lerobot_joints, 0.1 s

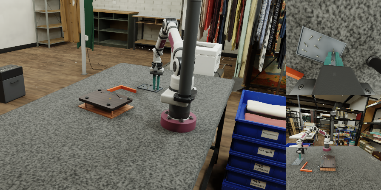R joints 55 54 83 -15 45 16, 272 -410 16, 1 -9 -100, -99 -16 0, 12. Camera -286 1144 587, 36 -86 -36, -92 -40 4
{"j1.pos": 55.4, "j2.pos": 54.0, "j3.pos": 82.9, "j4.pos": -14.9, "j5.pos": 44.9, "j6.pos": 16.3, "grip.pos": 15}

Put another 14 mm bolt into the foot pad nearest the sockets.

{"j1.pos": 55.4, "j2.pos": 54.1, "j3.pos": 82.9, "j4.pos": -14.9, "j5.pos": 44.7, "j6.pos": 16.3, "grip.pos": 11}
